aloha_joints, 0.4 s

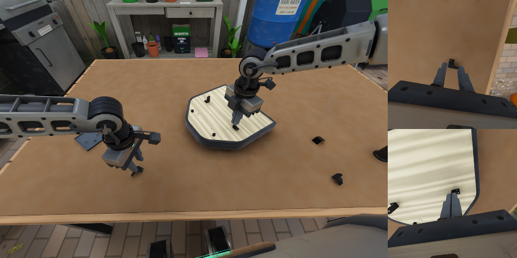R joints 107 45 -126 101 -82 64 119, 447 -233 92, 0 1 -100, -94 -35 0, 1. L joints 90 36 -111 115 -99 71 -35, 365 118 58, 0 0 -100, -90 43 0, 27. Torso joints 377. Base. Head -11 50. Camera 115 -15 485, 63 -13 -77, -19 -98 0
[1.568, 0.631, -1.932, 2.010, -1.730, 1.245, -0.611, 0.25, 1.859, 0.791, -2.197, 1.759, -1.428, 1.125, 2.078, 0.01, 0.377, 0.000, 0.000, 0.000, -0.196, 0.873]

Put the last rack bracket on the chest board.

[1.568, 0.630, -1.931, 2.009, -1.730, 1.246, -0.612, 0.25, 1.848, 0.788, -2.199, 1.754, -1.435, 1.117, 2.079, 0.00, 0.377, 0.000, 0.000, 0.000, -0.199, 0.871]
